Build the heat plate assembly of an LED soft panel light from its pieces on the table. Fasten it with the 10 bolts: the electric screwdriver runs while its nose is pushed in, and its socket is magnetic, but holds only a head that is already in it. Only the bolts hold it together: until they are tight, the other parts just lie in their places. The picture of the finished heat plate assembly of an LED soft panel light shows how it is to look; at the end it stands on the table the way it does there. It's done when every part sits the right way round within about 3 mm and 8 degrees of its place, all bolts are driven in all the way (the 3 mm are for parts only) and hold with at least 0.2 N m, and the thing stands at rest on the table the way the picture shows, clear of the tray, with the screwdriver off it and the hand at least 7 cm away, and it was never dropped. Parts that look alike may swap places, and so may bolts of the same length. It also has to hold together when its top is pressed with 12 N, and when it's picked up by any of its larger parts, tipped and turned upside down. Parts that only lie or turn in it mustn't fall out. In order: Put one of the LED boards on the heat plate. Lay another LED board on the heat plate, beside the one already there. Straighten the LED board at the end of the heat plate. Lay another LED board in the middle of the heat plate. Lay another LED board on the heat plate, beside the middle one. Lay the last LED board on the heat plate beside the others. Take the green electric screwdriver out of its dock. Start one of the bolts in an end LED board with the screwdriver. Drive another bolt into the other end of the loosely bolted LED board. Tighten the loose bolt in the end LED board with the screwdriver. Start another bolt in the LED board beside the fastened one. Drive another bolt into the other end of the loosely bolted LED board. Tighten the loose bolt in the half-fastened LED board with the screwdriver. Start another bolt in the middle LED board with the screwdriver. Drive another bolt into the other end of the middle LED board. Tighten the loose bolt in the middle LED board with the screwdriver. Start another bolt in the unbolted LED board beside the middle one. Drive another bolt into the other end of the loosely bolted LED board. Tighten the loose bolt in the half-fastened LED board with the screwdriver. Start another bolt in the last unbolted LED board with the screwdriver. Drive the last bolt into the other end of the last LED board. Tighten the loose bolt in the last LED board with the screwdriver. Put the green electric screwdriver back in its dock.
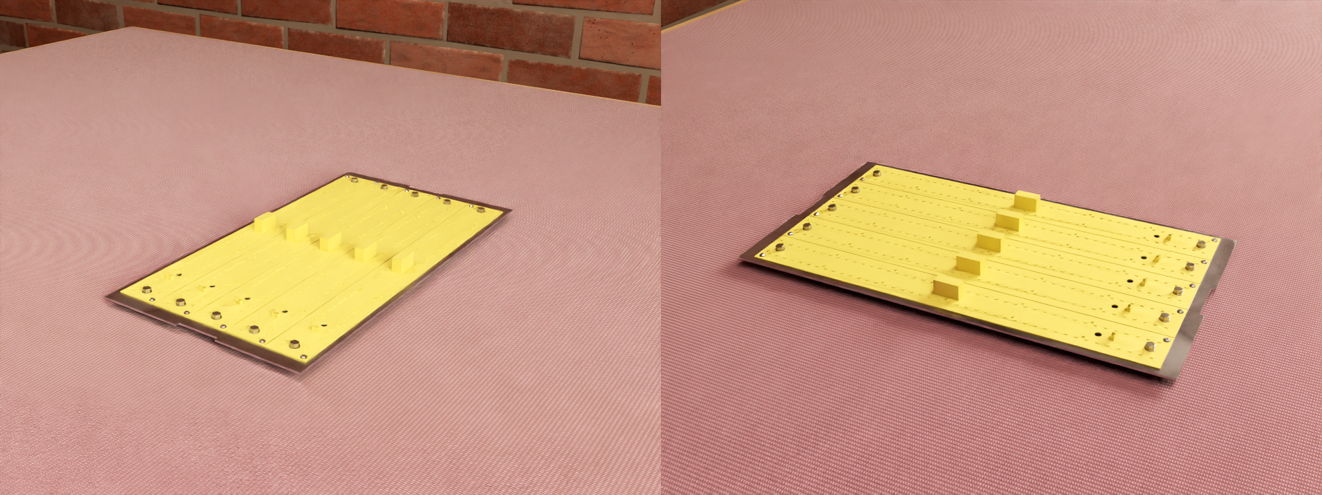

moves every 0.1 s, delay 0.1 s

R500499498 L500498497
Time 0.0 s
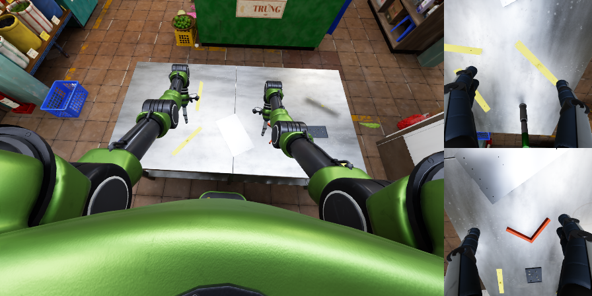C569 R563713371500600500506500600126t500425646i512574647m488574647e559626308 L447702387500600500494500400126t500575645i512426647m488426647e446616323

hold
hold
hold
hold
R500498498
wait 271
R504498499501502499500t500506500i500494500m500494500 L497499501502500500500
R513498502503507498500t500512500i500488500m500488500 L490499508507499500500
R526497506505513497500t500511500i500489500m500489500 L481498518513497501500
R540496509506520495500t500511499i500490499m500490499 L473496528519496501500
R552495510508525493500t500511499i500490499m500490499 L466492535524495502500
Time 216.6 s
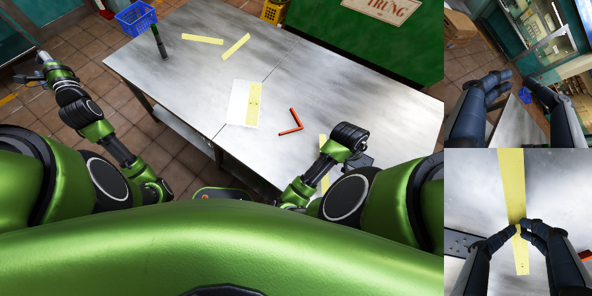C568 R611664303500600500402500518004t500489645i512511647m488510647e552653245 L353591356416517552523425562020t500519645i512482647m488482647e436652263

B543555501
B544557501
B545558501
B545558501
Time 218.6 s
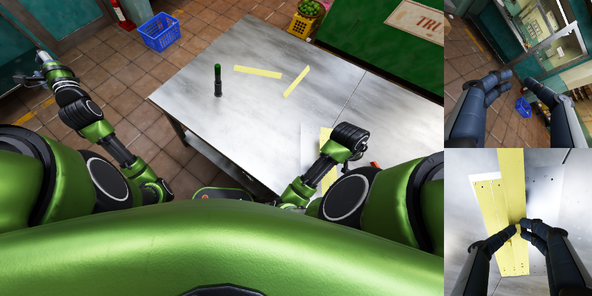C569 R615664299500600499402500518004t500489645i512511647m488510647e555653243 L357592352416517552523425562020t500519645i512482647m488482647e439653261

hold
hold
hold
hold
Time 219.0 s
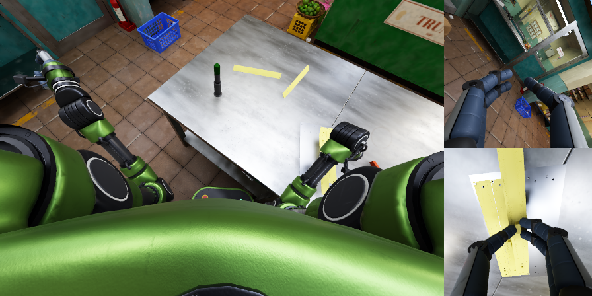C569 R615664300500600499402500518004t500489645i512511647m488510647e554653244 L356592353416517552523425562020t500519645i512482647m488482647e438653262

hold
hold
hold
hold
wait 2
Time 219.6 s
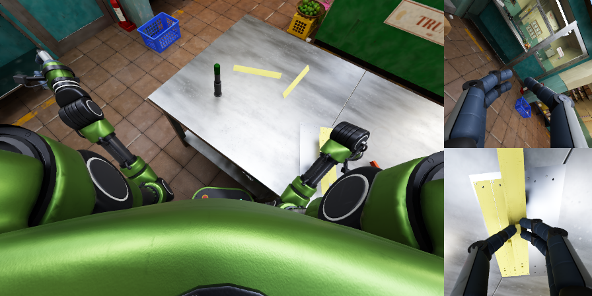C569 R615664300500600499402500518004t500489645i512511647m488510647e554653244 L357592353416517552523425562020t500519645i512482647m488482647e438653261

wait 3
R500499496
R499499490500501500500
R498498484501502500500
R498498482
R499498485
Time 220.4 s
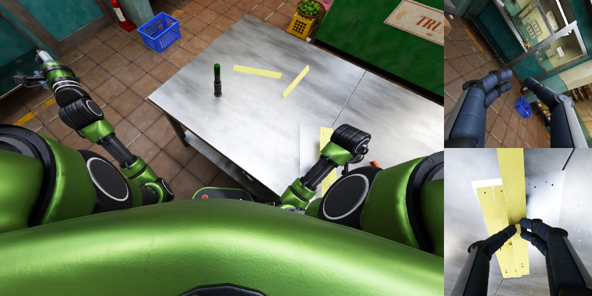C569 R614664297500600500402500519004t500489645i512511647m488510647e553653242 L357592353416517552523425562020t500519645i512482647m488482647e438653261

R500499491500501500500
hold
hold
hold
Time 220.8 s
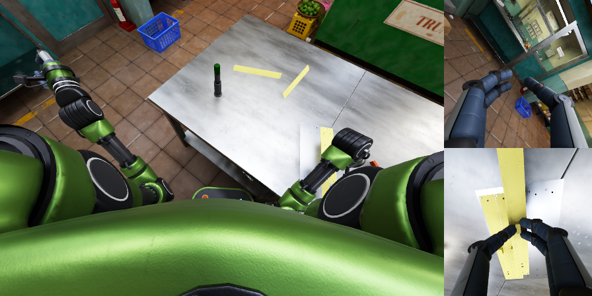C569 R614664294500600500402500520004t500489645i512511647m488510647e551653240 L357592353416517552523425562020t500519645i512482647m488482647e438653262

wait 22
R500500500
R501502509
R502504519500499500500
R503506528
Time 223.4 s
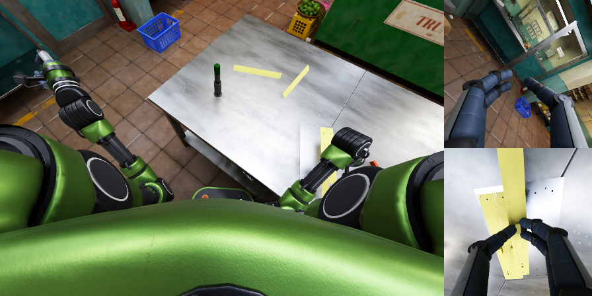C569 R614664295500600500402500521004t500489645i512511647m488510647e551653240 L357592353416517552523425562020t500519645i512482647m488482647e438653262

R503507531
R503506532501499500500
R503506531
R503508531501499500500
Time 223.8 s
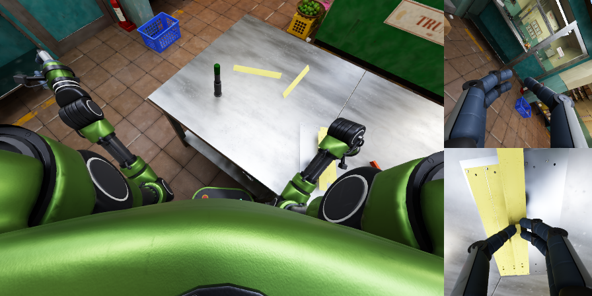C569 R615667306500600500402500519004t500489645i512511647m488510647e556653246 L357592353416517552523425562020t500519645i512482647m488482647e438653261

R504510528500499500500
R503513520
R502514511
R500511504
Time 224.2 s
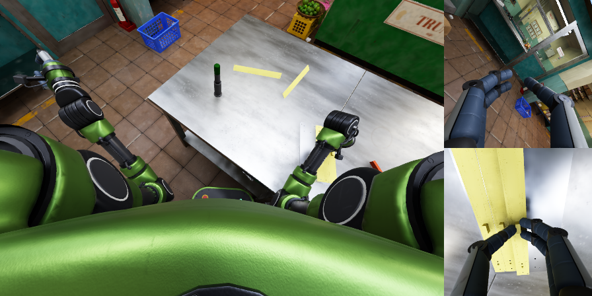C569 R616670315500600500402500518004t500489645i512511647m488510647e560653252 L357592353416517552523425562020t500519645i512482647m488482647e438653261

hold
hold
R500500499
hold
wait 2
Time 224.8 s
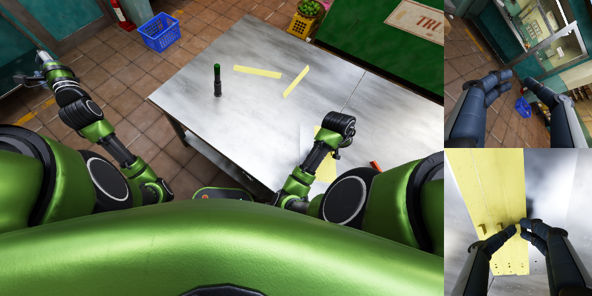C569 R616673316500600500402500518004t500489645i512511647m488510647e559653252 L357592353416517552523425562020t500519645i512482647m488482647e438653261

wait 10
R500500500
R499501500
R499502500
hold
R500502499
hold
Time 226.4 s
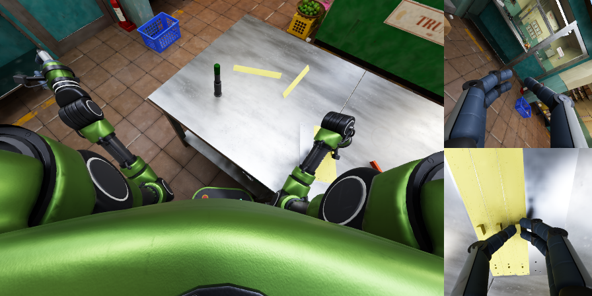C569 R616673316500600500402500518004t500489645i512511646m488510646e559653251 L357592353416517552523425562020t500519645i512482647m488482647e438653261

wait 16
Rt500501500i500499500m500499500
Rt500499500i500501500m500501500
Rt500498500i500502500m500502500
Rt500496500i500504500m500504500
Rt500495500i500505500m500505500
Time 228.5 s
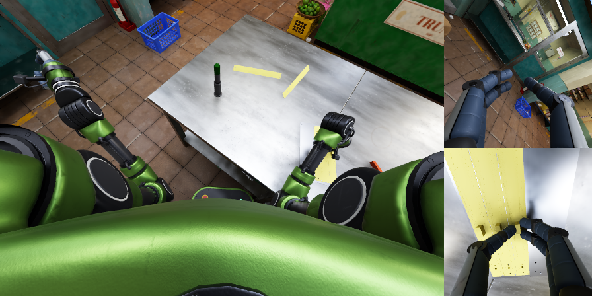C569 R616673316500600500402500518006t500488645i512512646m488511646e559653251 L357592353416517552523425562020t500519645i512482647m488482647e438653261

Rt500493500i500505500m500505500
Rt500493500i500504500m500504500
hold
Rt500497501
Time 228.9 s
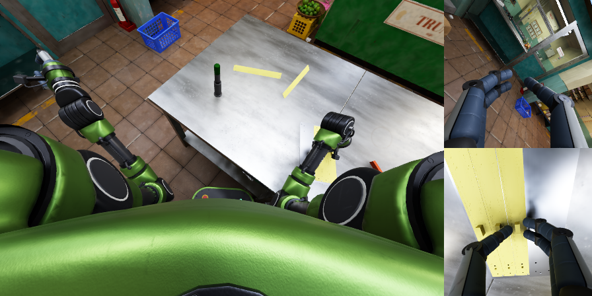C569 R616673316500600500402500518017t500482645i512516646m488516646e559653251 L357592353416517552523425562020t500519645i512482647m488482647e438653261

Rt500497501
hold
hold
Rt500498501
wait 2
Rt500498501
R500493498
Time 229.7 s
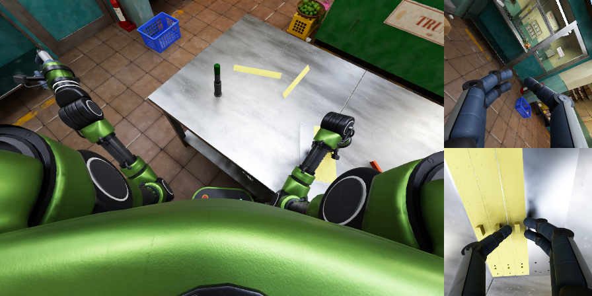C569 R616673316500600500402500518019t500481645i512518646m488517646e559653251 L357592353416517552523425562020t500519645i512482647m488482647e438653261

R500484497
R499480489t500498501
R496483480t500501500
R494488471500499500500
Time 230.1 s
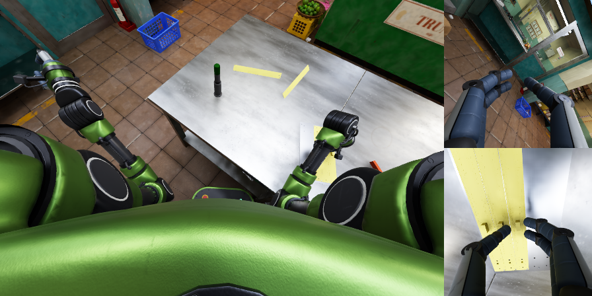C569 R616669314500600500402500518021t500479646i512518646m488517646e559653252 L357592353416517552523425562020t500519645i512482647m488482647e438653261

R492492467t500502499
R492494466
R493495467
R495495470
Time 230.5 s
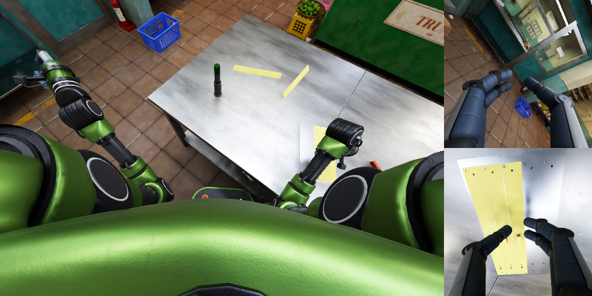C569 R614666305500600500402500517019t500481646i512518646m488517646e555653245 L357592353416517552523425562020t500519645i512482647m488482647e438653261

R496496475
R498497482
hold
hold
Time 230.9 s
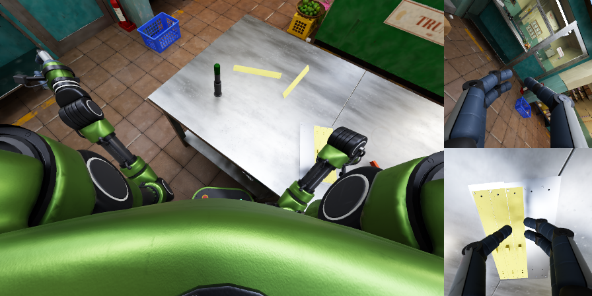C569 R612665296500600500402500517019t500482645i512518646m488517646e551653239 L357592353416517552523425562020t500519645i512482647m488482647e438653262

R500500499
hold
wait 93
B502503500
B505509500
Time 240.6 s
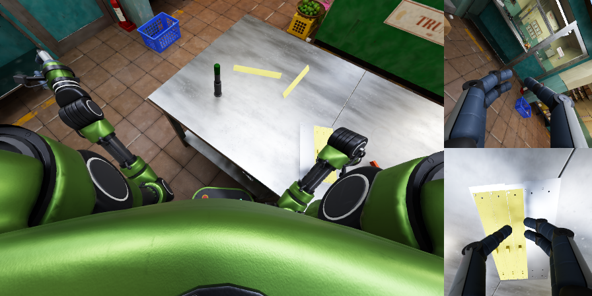C569 R612665295500600500402500517019t500482645i512518646m488517646e551653239 L357592353416517552523425562020t500519645i512482647m488482647e438653261

B510517500
B516525500
B521533500
B525540500
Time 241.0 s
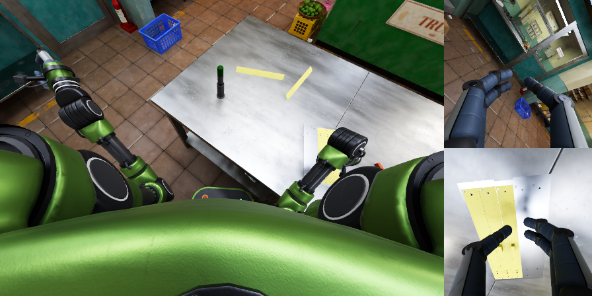C568 R611665300500600500402500518019t500482645i512518646m488517646e549653244 L356591358416517552523425562020t500519645i512482647m488482647e437653267

B528546500
B531551500
B533555500
B535558500
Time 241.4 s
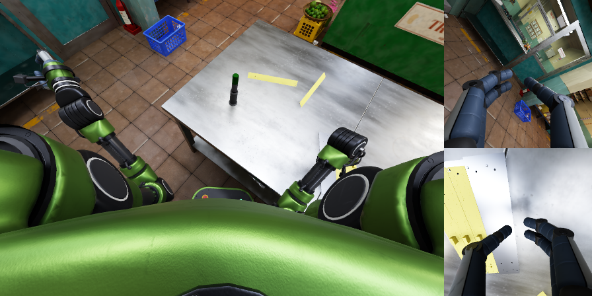C569 R610665296500600500402500518019t500482645i512518646m488517646e547654240 L355592355416517552523425562020t500519645i512482647m488482647e435653263

B537560500
B538560500
B537560500
B536559500
